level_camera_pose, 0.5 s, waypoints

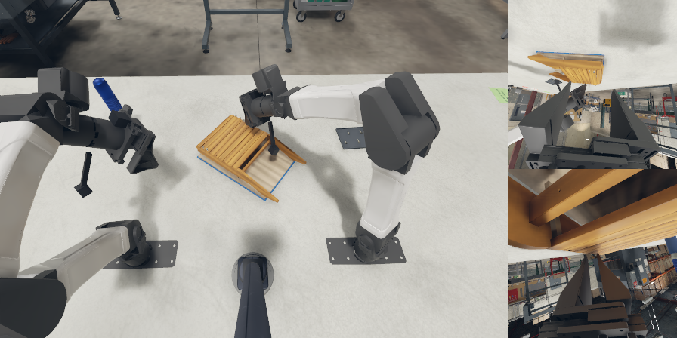R -14 555 549, -50 63 59, -79 -5 -62, 17. L -263 452 332, 47 75 46, -67 -3 74, 70. Camera 1392, 0 84 55, 100 0 0
R497639387450563559421495438017 L434613333547575546433497574070

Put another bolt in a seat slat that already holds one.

R497639387450563559421495439010
